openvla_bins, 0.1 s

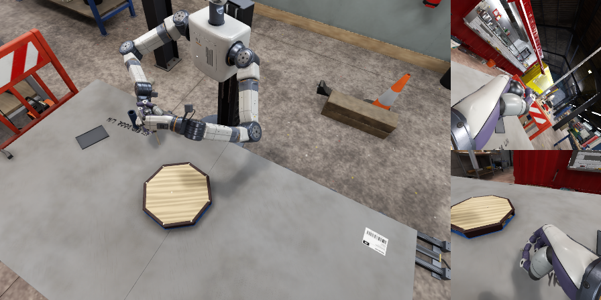R -370 -90 1183, 42 71 56, -52 70 -49, 0, tips 18 41 106, 19 54 107, 6 45 63, -10 43 56, -22 42 51. L -313 -170 846, -65 -69 31, 73 -46 50, 0, tips 36 -63 103, 20 -36 70, 5 -34 70, -9 -31 65, -21 -29 64. Base. Camera 1048, 5 -54 -84

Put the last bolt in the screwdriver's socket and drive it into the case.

128 128 124 121 140 133 0 128 128 128 128 128 128 128 128 128 128 128 128 128 128 128 128 128 128 128 128 128 0 128 128 128 128 128 128 128 128 128 128 128 128 128 128 128 128 128 128
